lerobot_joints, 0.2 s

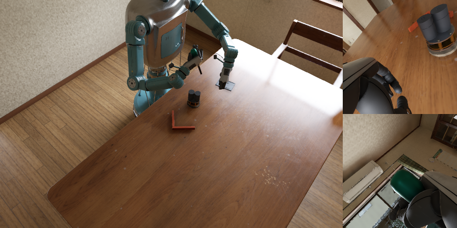R joints 28 28 -11 109 140 -57 17, 417 -113 1132, -55 76 36, 83 46 30, 0, tips 12 51 119, 20 36 118, 6 40 75. L joints 62 14 -54 78 59 -67 -5, 557 -5 824, -11 -6 -99, -58 81 2, 1, tips 18 -35 106, 18 -59 108, 7 -43 74. Torso joints 251. Base. Camera 1080 -1088 2031, -40 47 -79, 75 66 1
{"right_j1.pos": 28.3, "right_j2.pos": 27.6, "right_j3.pos": -10.6, "right_j4.pos": 109.3, "right_j5.pos": 139.7, "right_j6.pos": -56.6, "right_j7.pos": 16.8, "right_grip.pos": 0, "right_thumb_x.pos": 11.6, "right_thumb_y.pos": 50.6, "right_thumb_z.pos": 119.0, "right_index_x.pos": 19.6, "right_index_y.pos": 36.0, "right_index_z.pos": 117.8, "right_middle_x.pos": 6.4, "right_middle_y.pos": 40.1, "right_middle_z.pos": 75.4, "left_j1.pos": 62.2, "left_j2.pos": 13.8, "left_j3.pos": -54.5, "left_j4.pos": 77.9, "left_j5.pos": 58.9, "left_j6.pos": -66.9, "left_j7.pos": -5.5, "left_grip.pos": 1, "left_thumb_x.pos": 17.9, "left_thumb_y.pos": -34.8, "left_thumb_z.pos": 106.1, "left_index_x.pos": 18.4, "left_index_y.pos": -59.3, "left_index_z.pos": 107.8, "left_middle_x.pos": 6.6, "left_middle_y.pos": -43.0, "left_middle_z.pos": 73.7, "t1.pos": 251.0, "forward.pos": 0.0, "left.pos": 0.0, "turn_left.pos": 0.0}

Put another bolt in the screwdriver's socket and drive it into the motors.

{"right_j1.pos": 28.8, "right_j2.pos": 22.9, "right_j3.pos": -9.4, "right_j4.pos": 109.2, "right_j5.pos": 142.3, "right_j6.pos": -56.6, "right_j7.pos": 14.2, "right_grip.pos": 0, "right_thumb_x.pos": 30.4, "right_thumb_y.pos": 72.5, "right_thumb_z.pos": 105.9, "right_index_x.pos": 21.6, "right_index_y.pos": 25.5, "right_index_z.pos": 110.8, "right_middle_x.pos": 6.6, "right_middle_y.pos": 40.4, "right_middle_z.pos": 70.5, "left_j1.pos": 60.8, "left_j2.pos": 18.8, "left_j3.pos": -51.2, "left_j4.pos": 77.0, "left_j5.pos": 64.3, "left_j6.pos": -67.6, "left_j7.pos": -9.4, "left_grip.pos": 2, "left_thumb_x.pos": 17.5, "left_thumb_y.pos": -35.0, "left_thumb_z.pos": 106.2, "left_index_x.pos": 18.0, "left_index_y.pos": -59.7, "left_index_z.pos": 107.4, "left_middle_x.pos": 6.6, "left_middle_y.pos": -43.0, "left_middle_z.pos": 73.3, "t1.pos": 251.3, "forward.pos": 0.0, "left.pos": 0.0, "turn_left.pos": 0.0}
